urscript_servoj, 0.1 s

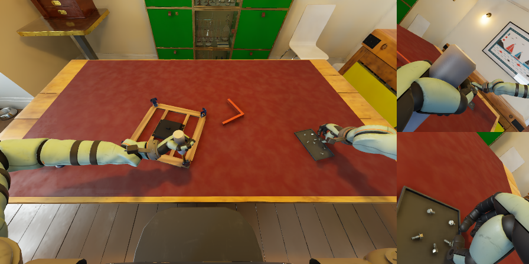R joints 30 97 -55 96 52 -25 72, 476 -549 24, 7 -2 -100, 96 -27 7, 2, tips 15 29 90, 15 50 92, 5 37 62. L joints 62 65 -85 126 47 28 86, 340 9 180, -48 -87 4, -87 48 -3, 0, tips 30 -55 85, 17 -30 60, 5 -29 59. Torso joints 195. Base. Head 0 46. Camera 168 -1 541, 55 0 -84, 0 -100 0
servoj([0.5228, 1.6910, -0.9542, 1.6712, 0.9141, -0.4324, 1.2481]) # right
rq_move(249) # right
set_thumb([0.015, 0.029, 0.090]) # right
set_index([0.015, 0.050, 0.092]) # right
set_middle([0.005, 0.037, 0.062]) # right
servoj([1.0763, 1.1374, -1.4867, 2.1959, 0.8256, 0.4856, 1.4992]) # left
rq_move(255) # left
set_thumb([0.030, -0.055, 0.085]) # left
set_index([0.017, -0.030, 0.060]) # left
set_middle([0.005, -0.029, 0.059]) # left
set_torso([0.195])
set_base([0.000, 0.000, 0.0000])
set_head([-0.0019, 0.8023])

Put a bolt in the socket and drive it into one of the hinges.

rq_move(250) # right
servoj([1.0766, 1.1355, -1.4854, 2.1956, 0.8286, 0.4791, 1.4973]) # left
set_thumb([0.028, -0.061, 0.082]) # left
set_index([0.018, -0.038, 0.045]) # left
set_middle([0.005, -0.039, 0.047]) # left
set_head([-0.0044, 0.8019])
